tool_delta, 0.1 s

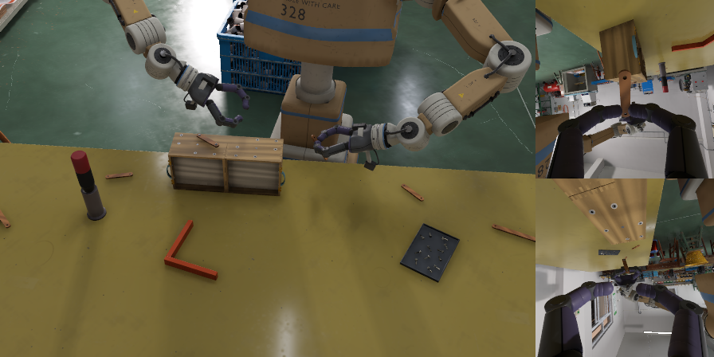R -43 790 1028, 85 48 -21, 31 -12 94, 29, tips 0 -23 130, 0 23 131. L 127 840 989, -88 36 30, -36 -9 -93, 7, tips 0 13 130, 0 -11 129. Base. Camera 1781, 1 70 71, 100 -1 0

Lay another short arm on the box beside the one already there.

R488502505499488497499t500501500i500500500 L481502502498489498493t500496498i500507496 B500500500
